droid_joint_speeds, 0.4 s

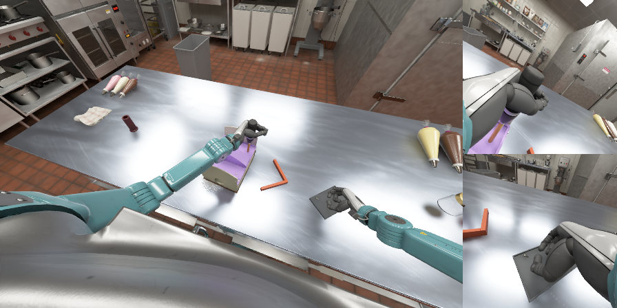R joints 47 61 -93 91 -17 -12 133, 444 -287 34, 7 49 -87, 99 -15 0, 2, tips 17 34 107, 18 60 108, 6 43 74. L joints 23 16 -35 86 16 -11 87, 575 29 210, 37 -90 -23, -93 -36 -6, 0, tips 15 -44 122, 21 -47 125, 5 -40 121. Torso joints 379. Base. Head 18 54. Camera 113 22 666, 55 18 -81, 31 -95 0

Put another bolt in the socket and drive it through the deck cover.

[0.00, 0.00, 0.00, 0.00, 0.00, 0.00, 0.00, 0.98, 0.000, 0.000, 0.000, 0.000, 0.000, 0.000, 0.000, 0.000, 0.000, 0.01, 0.00, 0.02, 0.06, -0.02, -0.10, -0.02, 1.00, 0.000, 0.000, 0.000, 0.000, 0.000, 0.000, 0.000, 0.000, 0.000, 0.000, 0.000, 0.000, 0.000, 0.00, 0.00]
